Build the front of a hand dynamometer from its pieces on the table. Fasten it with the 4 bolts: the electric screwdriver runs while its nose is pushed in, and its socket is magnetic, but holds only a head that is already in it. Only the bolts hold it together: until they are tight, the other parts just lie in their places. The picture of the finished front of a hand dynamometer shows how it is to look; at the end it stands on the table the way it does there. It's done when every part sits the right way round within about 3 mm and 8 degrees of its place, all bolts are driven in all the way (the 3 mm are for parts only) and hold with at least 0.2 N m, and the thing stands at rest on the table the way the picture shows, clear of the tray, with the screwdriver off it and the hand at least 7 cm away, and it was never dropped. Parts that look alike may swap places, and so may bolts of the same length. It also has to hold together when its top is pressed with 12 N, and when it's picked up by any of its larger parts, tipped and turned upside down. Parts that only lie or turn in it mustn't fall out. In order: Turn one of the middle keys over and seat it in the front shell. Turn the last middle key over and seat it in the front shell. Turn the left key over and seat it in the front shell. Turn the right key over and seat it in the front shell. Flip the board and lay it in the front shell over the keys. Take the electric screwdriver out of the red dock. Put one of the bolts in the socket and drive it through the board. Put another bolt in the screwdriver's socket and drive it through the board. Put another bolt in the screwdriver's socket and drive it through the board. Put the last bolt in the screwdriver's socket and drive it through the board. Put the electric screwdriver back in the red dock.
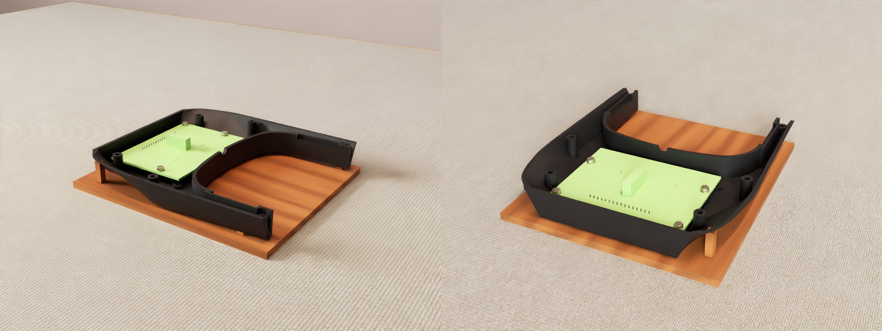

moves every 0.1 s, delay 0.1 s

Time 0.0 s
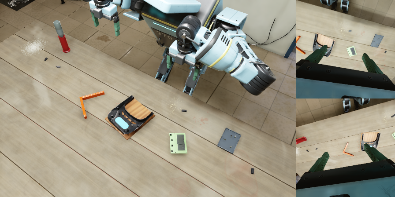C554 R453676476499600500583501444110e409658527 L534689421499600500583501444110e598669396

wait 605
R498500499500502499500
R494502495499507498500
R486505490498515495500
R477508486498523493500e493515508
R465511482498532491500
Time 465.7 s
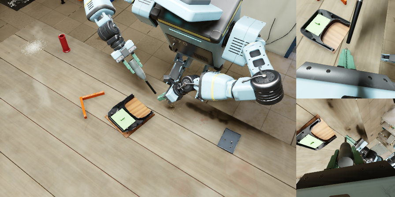C554 R487713449557572460578466552037e432640536 L512746431440577520545513588002e602667384

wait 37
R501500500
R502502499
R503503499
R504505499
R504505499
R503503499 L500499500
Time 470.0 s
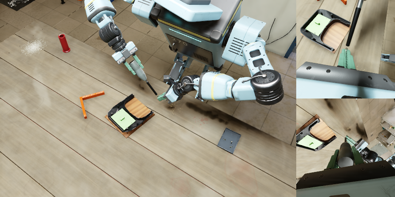C554 R488715449557572460578466552037e432640534 L512746431440577520545513588002e602667384

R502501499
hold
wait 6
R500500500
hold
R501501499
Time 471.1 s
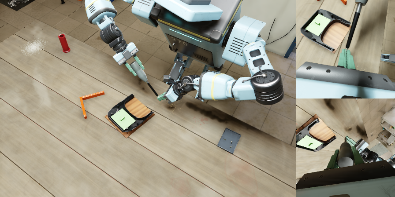C554 R489716448557572460578466552037e433640533 L512746431440577520545513588002e602666384

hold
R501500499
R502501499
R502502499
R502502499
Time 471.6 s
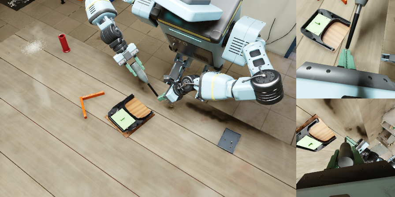C554 R489716448557572461578466552037e433640532 L512746431440578519545513588002e602666384

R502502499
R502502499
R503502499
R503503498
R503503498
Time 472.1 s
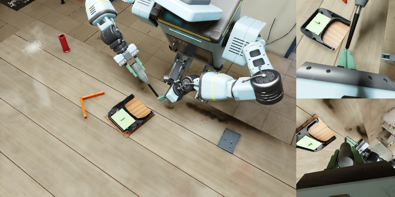C554 R490717447557572461578466552037e433640531 L513747431440578519545513589002e602666384

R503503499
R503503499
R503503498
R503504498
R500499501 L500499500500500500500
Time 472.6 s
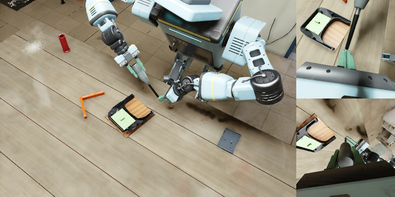C554 R490718447557572461578466552037e433641530 L513747431440578519545513589002e602666384

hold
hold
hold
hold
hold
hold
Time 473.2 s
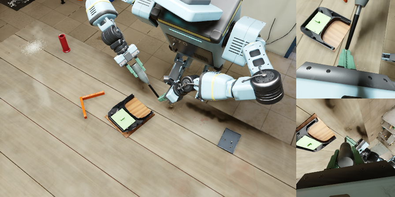C554 R490717447557572460578466552037e433640531 L513747431441578519545513589002e602666384

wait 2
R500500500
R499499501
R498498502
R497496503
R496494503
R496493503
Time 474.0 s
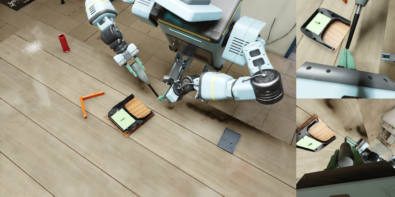C554 R489717448557572460578466552037e433640532 L513747431440578519545513589002e602666384

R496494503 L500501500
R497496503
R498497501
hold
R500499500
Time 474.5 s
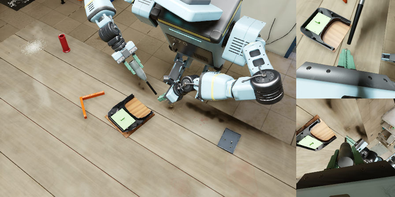C554 R487714449557572461578466552037e433640535 L513747431440578519545513589002e602666384

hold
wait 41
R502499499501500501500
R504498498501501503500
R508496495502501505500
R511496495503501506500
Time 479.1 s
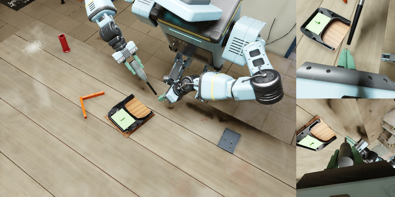C554 R488714449555573461579467551037e434638534 L513747431440578519545513589002e602666384

R511497494503501506500
R509499495503501505500 L501499500
R506500497502501503500
R503501499
hold
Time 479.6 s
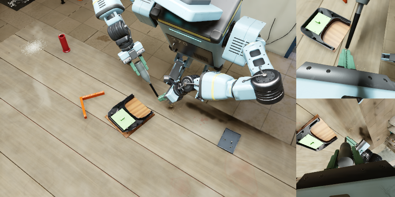C554 R493713446547581464583473548037e443627525 L513747431440578519545513589002e602666384

hold
hold
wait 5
R501500500
hold
R501501499
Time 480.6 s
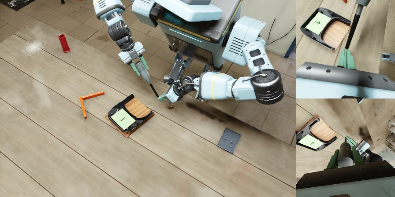C554 R494714446547581464583473548037e443627525 L513747431441578519545513589002e602666384

R501502499
R501502499
R502503499
R502503499500500501500
R502503499
